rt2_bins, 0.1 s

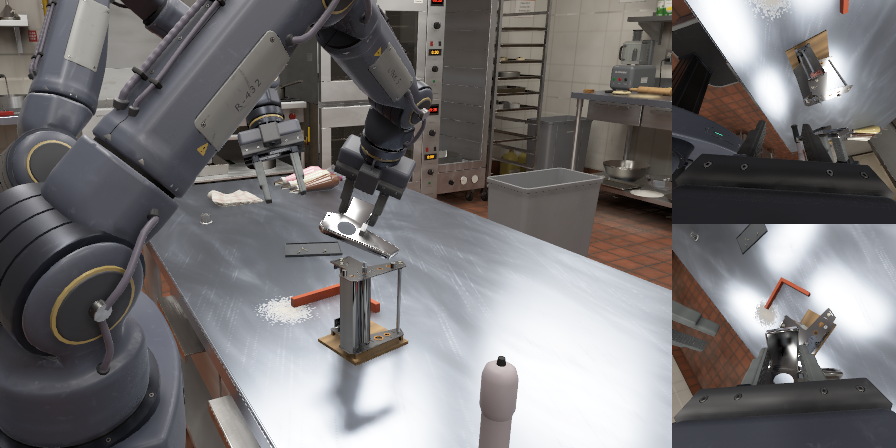R 516 115 264, -1 51 -86, 71 -60 -36, 42. L 433 236 280, 0 -60 -80, 94 -28 21, 50. Base. Camera 69 -699 529, 42 86 -30, 90 -45 0

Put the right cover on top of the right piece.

0 129 131 126 122 122 138 181 128 134 127 139 125 122 138 128 128 128
